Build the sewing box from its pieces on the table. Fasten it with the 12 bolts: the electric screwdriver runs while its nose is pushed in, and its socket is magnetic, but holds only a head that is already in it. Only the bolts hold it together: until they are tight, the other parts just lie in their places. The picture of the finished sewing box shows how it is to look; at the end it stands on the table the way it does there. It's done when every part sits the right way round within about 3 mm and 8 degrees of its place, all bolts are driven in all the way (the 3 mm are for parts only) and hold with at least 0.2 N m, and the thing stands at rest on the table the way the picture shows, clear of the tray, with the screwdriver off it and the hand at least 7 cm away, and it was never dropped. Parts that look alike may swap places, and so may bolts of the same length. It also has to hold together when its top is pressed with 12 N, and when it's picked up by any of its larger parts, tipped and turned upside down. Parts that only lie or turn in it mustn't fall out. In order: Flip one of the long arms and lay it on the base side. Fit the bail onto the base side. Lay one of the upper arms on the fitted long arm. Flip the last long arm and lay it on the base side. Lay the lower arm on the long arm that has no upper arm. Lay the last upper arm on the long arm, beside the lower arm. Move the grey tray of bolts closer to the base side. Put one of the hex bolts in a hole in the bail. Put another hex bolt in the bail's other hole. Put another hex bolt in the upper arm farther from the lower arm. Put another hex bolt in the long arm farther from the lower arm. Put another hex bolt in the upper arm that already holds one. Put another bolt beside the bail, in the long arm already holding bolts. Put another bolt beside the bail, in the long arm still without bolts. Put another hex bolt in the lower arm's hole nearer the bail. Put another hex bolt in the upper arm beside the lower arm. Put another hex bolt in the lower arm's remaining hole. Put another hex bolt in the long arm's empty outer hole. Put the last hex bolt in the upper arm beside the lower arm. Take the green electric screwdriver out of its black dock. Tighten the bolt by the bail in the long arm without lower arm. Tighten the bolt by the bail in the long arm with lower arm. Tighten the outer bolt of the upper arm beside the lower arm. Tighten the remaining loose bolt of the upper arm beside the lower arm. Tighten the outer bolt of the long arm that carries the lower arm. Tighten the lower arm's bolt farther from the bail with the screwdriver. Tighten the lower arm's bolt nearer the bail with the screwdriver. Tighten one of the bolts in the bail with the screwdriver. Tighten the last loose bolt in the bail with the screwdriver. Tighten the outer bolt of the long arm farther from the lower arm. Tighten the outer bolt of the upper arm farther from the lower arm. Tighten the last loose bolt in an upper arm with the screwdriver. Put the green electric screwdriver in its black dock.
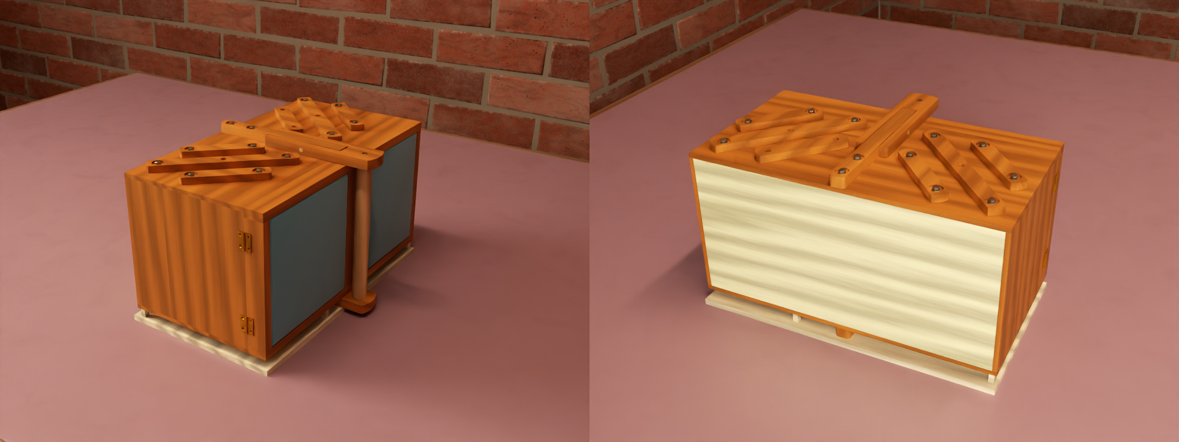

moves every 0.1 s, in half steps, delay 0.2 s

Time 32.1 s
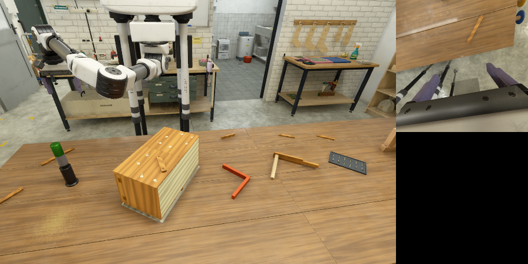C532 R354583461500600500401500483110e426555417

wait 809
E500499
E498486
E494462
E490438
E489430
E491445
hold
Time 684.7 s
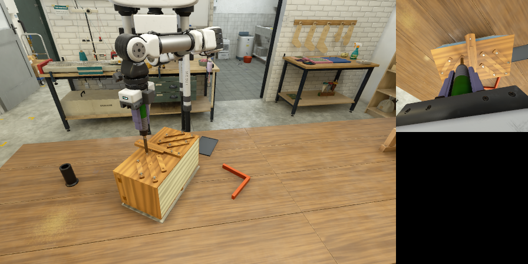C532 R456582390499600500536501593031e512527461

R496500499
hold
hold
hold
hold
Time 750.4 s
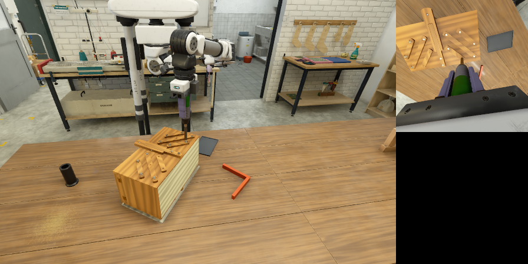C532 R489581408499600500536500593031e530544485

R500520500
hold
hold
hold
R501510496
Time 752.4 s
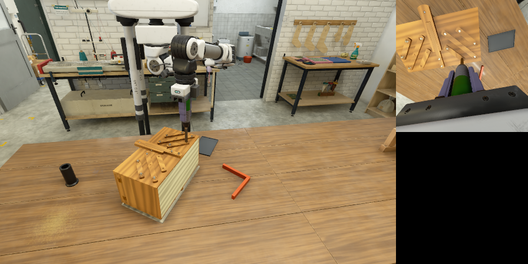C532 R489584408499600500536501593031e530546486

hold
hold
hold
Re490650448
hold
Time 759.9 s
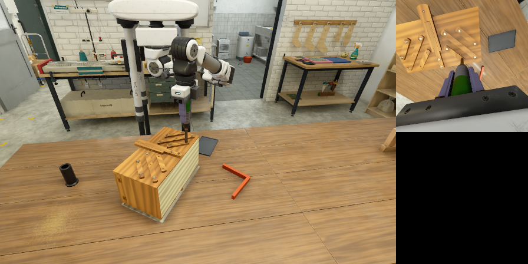C532 R490585408499600499536501593031e529565479

hold
hold
hold
hold
hold
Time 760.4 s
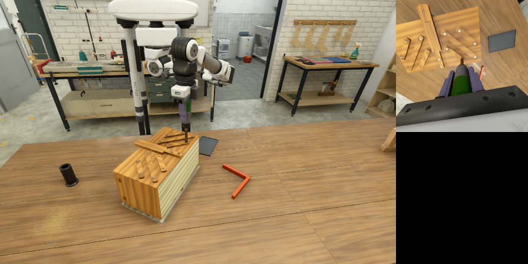C532 R490585408499600499536501593031e529565479

hold
hold
hold
hold
hold
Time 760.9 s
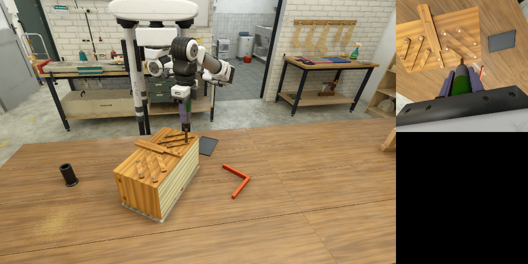C532 R490585408499600499536501593031e529565479

hold
hold
hold
hold
hold
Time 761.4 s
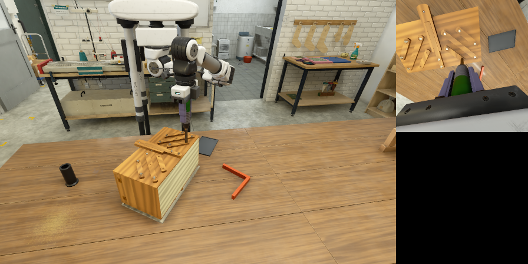C532 R490585408499600499536501593031e529565479

hold
hold
hold
hold
hold
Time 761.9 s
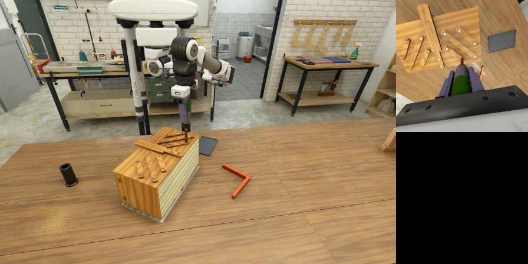C532 R490585408499600499536501593031e529565479

hold
hold
hold
hold
hold
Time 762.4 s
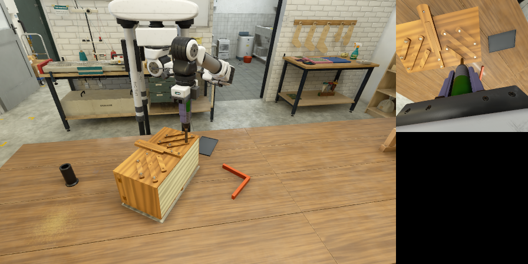C532 R490585408499600499536501593031e529565479

hold
hold
R500508498
R500492498e501480504
R500478500e503458509
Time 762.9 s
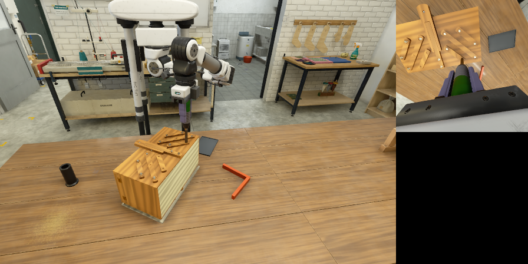C532 R490585408499600500536501593031e529565479

R500478500e502458511
R494480499e499460506
R473484492e492450499
R452482484e483432489
R440486482e476426484
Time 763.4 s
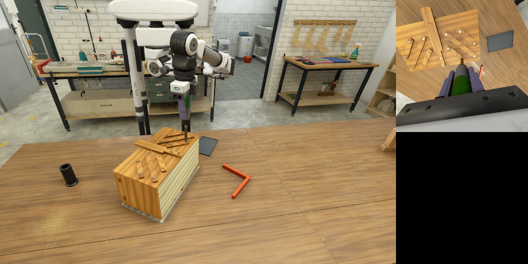C532 R487580407499600500536500593031e529554480

R442490483e472432485
R455496487e478452488
R471500491e485472492
R486500496
R496500499
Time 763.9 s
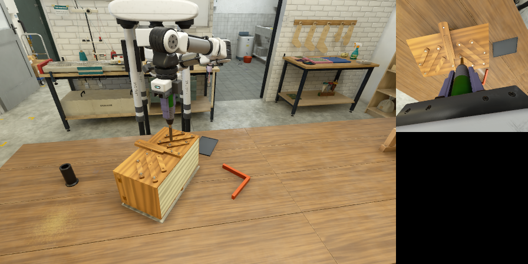C532 R474578403499600500536500593031e523539477

hold
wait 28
R500502500
R502508498
R502514498
R502520498
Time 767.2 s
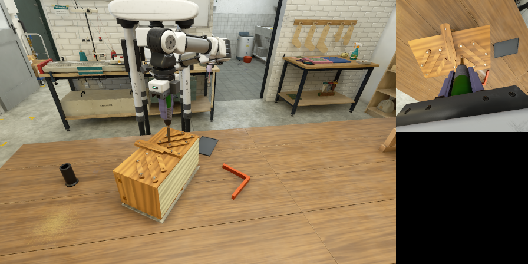C532 R474579403499600500536500593031e523540476

R502522500
R500520500
R500518500
R500512500
R502510500
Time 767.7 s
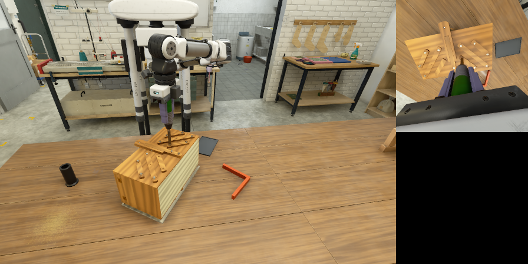C532 R474583402499600499536501593031e524542476

hold
hold
hold
hold
hold
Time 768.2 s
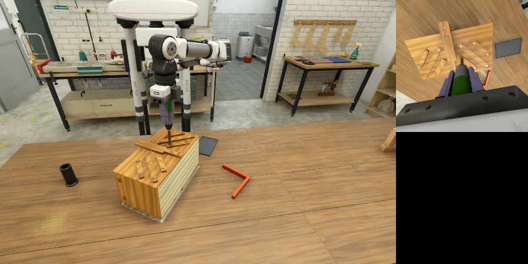C532 R474583403499600499536501593031e524542477

hold
R500510500
hold
hold
hold
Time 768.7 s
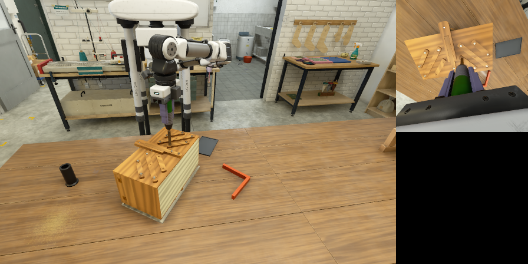C532 R474583403499600499536501593031e524542477

hold
hold
hold
R500510500
hold
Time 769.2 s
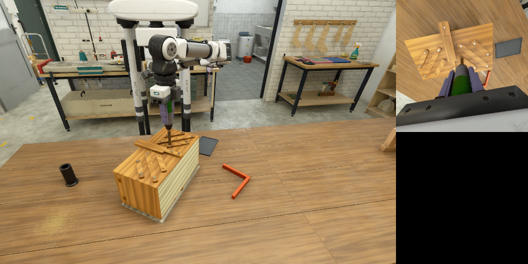C532 R474583403499600499536501593031e524542477

hold
hold
hold
Re490680436
hold
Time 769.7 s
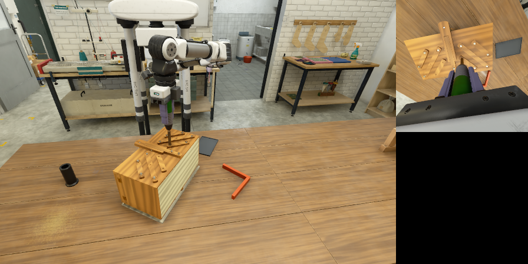C532 R474583402499600499536501593031e524542476

R504514499
hold
hold
R500508500
R500510500
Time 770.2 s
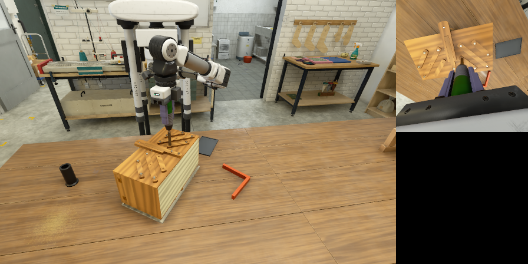C532 R475584403499600499536501593031e523565469

R500510500
hold
hold
R500510500
hold
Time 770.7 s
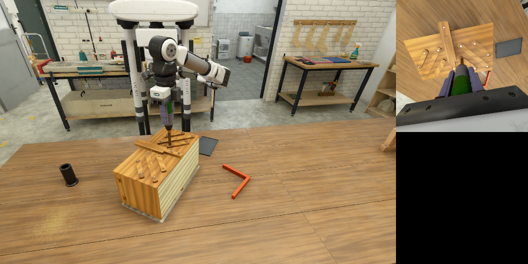C532 R474584403499600499536501593031e523565469

hold
R500510500
hold
hold
R500510500
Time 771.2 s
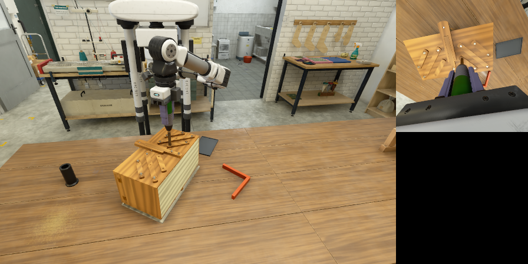C532 R474584403499600499536501593031e523565469

hold
hold
R500510500
hold
R500510500
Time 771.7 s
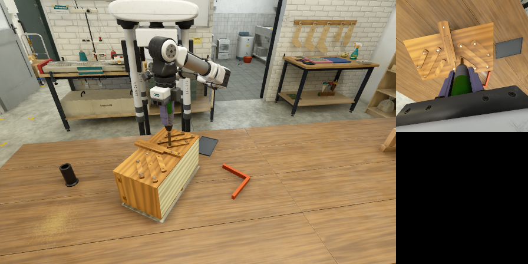C532 R474584403499600499536501593031e523565469

hold
hold
R500510500
hold
hold
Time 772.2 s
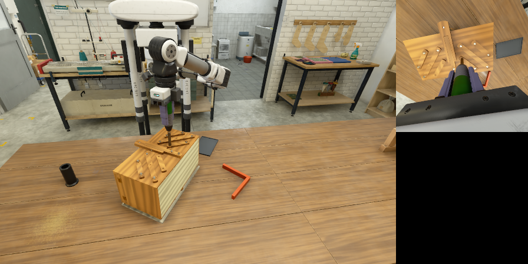C532 R474585403499600499536501593031e523565469

R500510500
hold
hold
R500510500
hold
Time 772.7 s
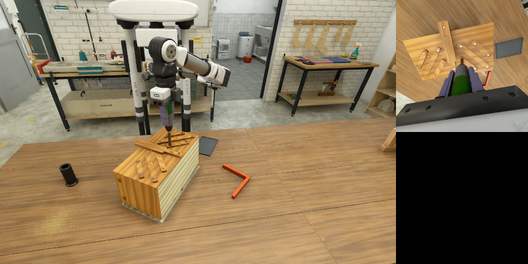C532 R474585402499600499535501594031e523565469

hold
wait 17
R500502500
R500488500e503470505
R500480500e504454511
R502480502e504458511
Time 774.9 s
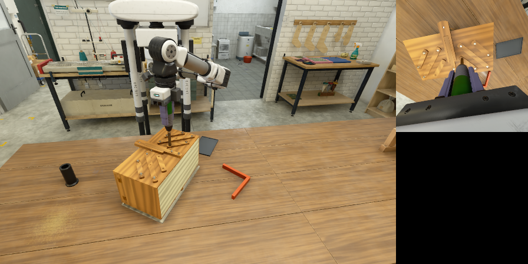C532 R474584402499600500536501593031e523563469

R502482490e497466504
R505480470e490454496
R506486460e485452492
R509484459e483450491
R507488467e483458491
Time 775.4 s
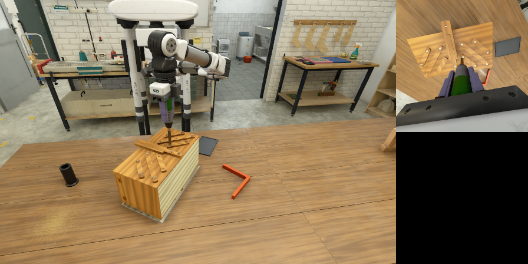C532 R475580399499600500536500593031e521551469

R504494472e487470494
R503498482
R501498492
hold
hold
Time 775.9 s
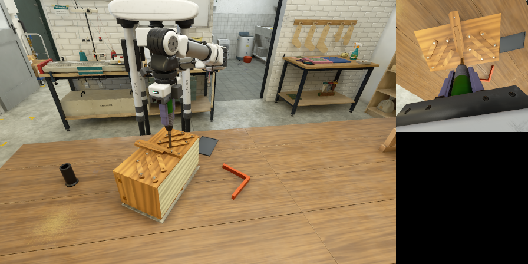C532 R477578391499600500536500593031e518545467

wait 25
R500502500
R502510498
R504516499
R504518499
R502518498
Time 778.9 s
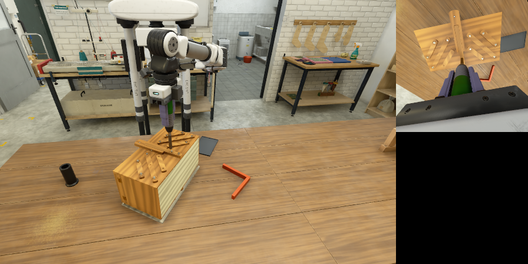C532 R477580391499600500536500593031e519546467

R500514500
R500514500
R500510498
hold
hold
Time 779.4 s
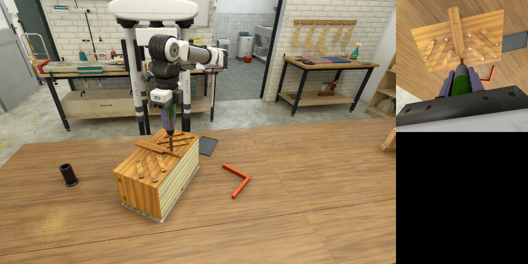C532 R477582391499600499536501593031e519547467

hold
R500508500
hold
R500510500
hold
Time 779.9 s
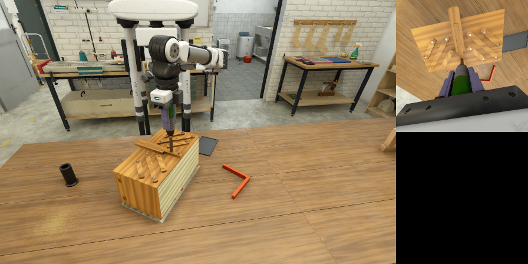C532 R477582391499600500536501593031e519548467

hold
hold
R500510500
hold
hold
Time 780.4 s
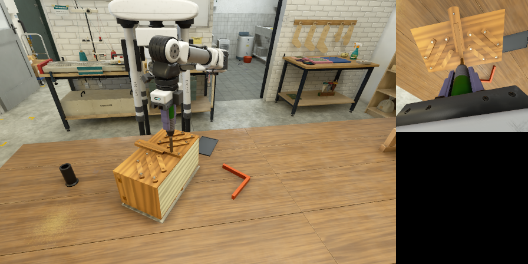C532 R477582391499600500536501593031e519548468

hold
R500510500
hold
hold
hold
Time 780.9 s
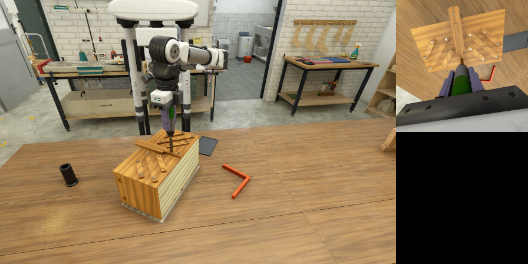C532 R477583391499600499536501593031e519548468

hold
hold
Re484624457
hold
R502516498
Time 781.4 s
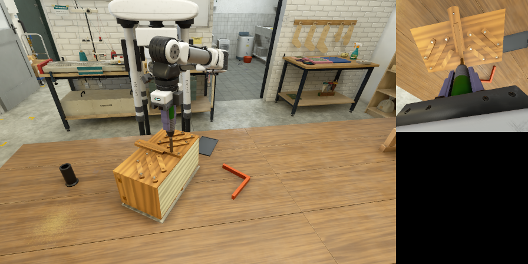C532 R477582391500600499537501593031e519556464

hold
hold
R500512500
hold
R500510500
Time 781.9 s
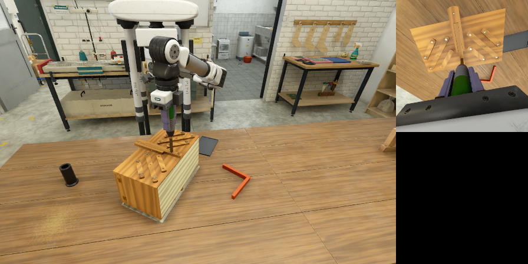C532 R477583391499600499536501593031e518563462

hold
hold
R500512500
hold
hold
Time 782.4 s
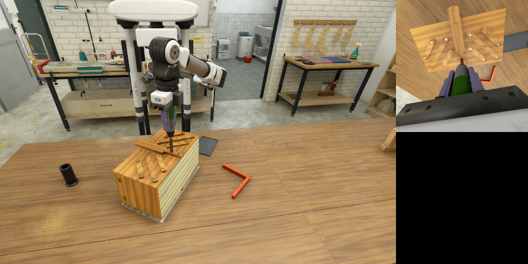C532 R477583391499600499536501593031e518564462

hold
hold
hold
hold
hold
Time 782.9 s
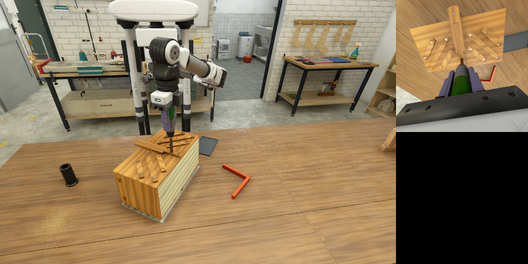C532 R477583391499600499536501593031e518564462

R500512500
hold
hold
hold
hold
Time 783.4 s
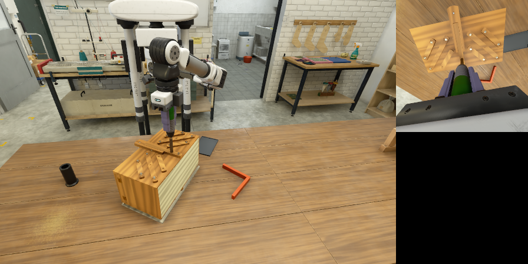C532 R477584391499600499536501593031e518564462

hold
hold
hold
hold
R500512500
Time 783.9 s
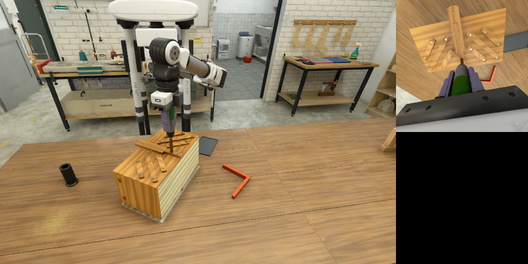C532 R477584391499600499536501593031e518564462

hold
hold
hold
hold
hold
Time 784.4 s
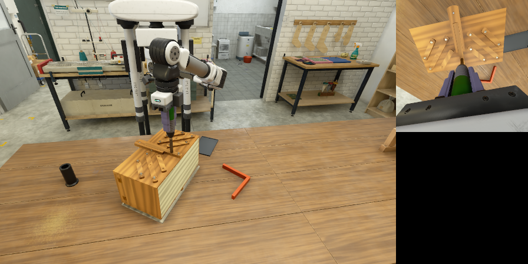C532 R477584391499600499536501593031e518564462

hold
hold
R500512500
hold
hold
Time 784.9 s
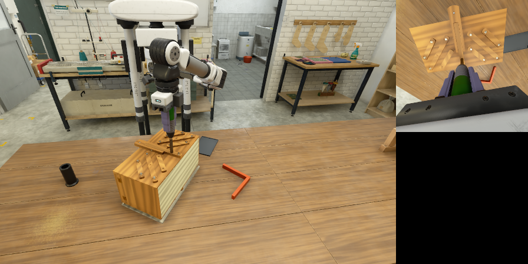C532 R477584391499600499536501593031e518564462

hold
hold
hold
hold
hold
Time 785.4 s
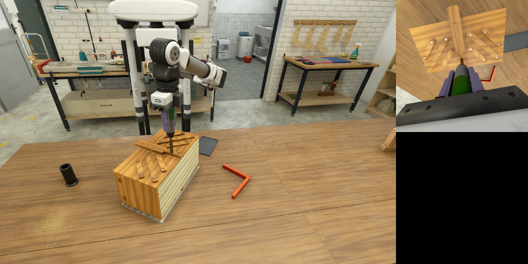C532 R477584391499600499536501593031e518564462

hold
hold
hold
hold
R500510500
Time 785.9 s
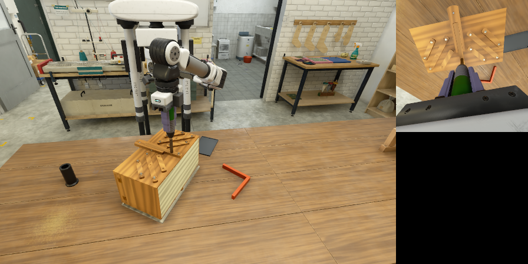C532 R477584391499600499536501593031e518564462

R500500500e500492500
R500486500e501470504
R500480502e503460507
R500478502e501462506
R509478497e501462508
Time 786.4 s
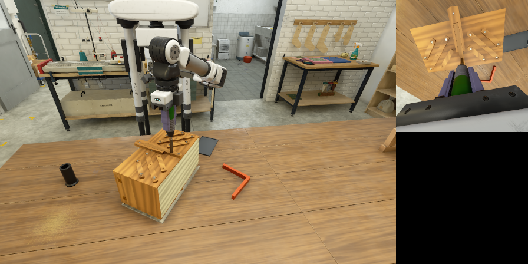C532 R477583391499600500536500593031e518560463

R524484490e502462511
R528484486e502462512
R526488490e502470511
R515494494
hold
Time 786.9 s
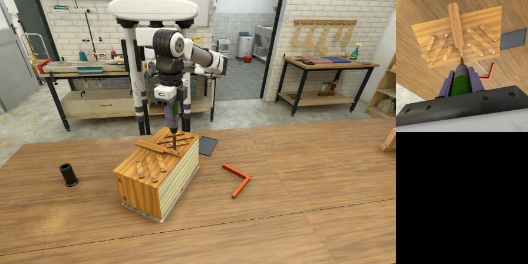C532 R482578389499600500536500593031e519550466

R502500500
hold
hold
hold
hold
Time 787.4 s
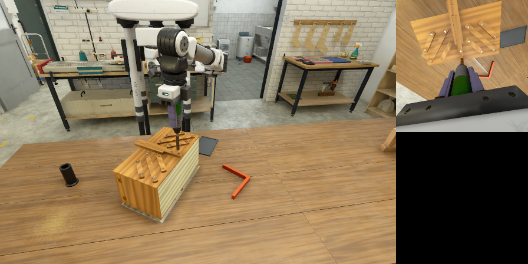C532 R483578389499600500536500593031e519550466

hold
hold
hold
hold
hold
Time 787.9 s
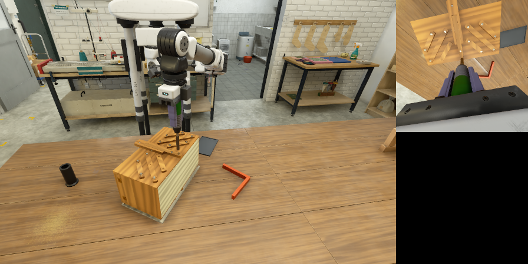C532 R483578389499600500536500593031e519550466

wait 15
R500502500
R500508498
R502514498
R502516498
R502516498
